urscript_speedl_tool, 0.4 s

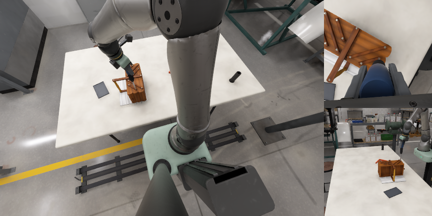R -181 461 428, 16 97 16, 73 0 -69, 34. Base. Camera 800, 0 91 40, 100 0 0

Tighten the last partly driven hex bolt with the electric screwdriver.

speedl(in_tool([-0.013, -0.050, -0.028, 0.00, 0.00, 0.00]), a=5)
rq_move(199)
set_base([0.000, 0.000, 0.000])
